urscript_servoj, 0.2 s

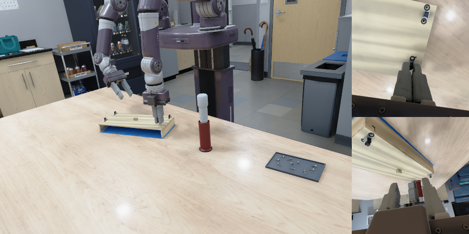R joints 4 33 76 51 69 51 26, 415 -49 130, 0 73 -69, -100 0 0, 40. L joints 2 65 7 103 2 5 20, 428 203 69, 0 0 -100, -42 91 0, 6. Torso joints 814. Base. Camera 1014 999 487, -60 -70 -39, -73 68 -10
servoj([0.0625, 0.5745, 1.3219, 0.8908, 1.2004, 0.8823, 0.4563]) # right
rq_move(147) # right
servoj([0.0422, 1.1381, 0.1170, 1.7912, 0.0430, 0.0916, 0.3534]) # left
rq_move(238) # left
set_torso([0.814])
set_base([0.000, 0.000, 0.0000])

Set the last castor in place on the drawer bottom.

servoj([0.0518, 1.1439, 0.1247, 1.7918, 0.0492, 0.0774, 0.3369]) # left
rq_move(243) # left
set_base([0.000, 0.000, -0.0004])
